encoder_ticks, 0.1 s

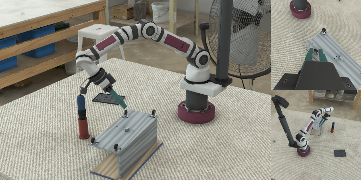R joints 26 51 61 -32 125 145, 374 -126 176, -39 42 -82, 61 78 11, 22. Camera 1475 824 887, -71 -57 -41, -61 79 -3
2343,2630,2748,1686,3474,3697,22

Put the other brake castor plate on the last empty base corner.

2311,2563,2833,1698,3354,3637,22
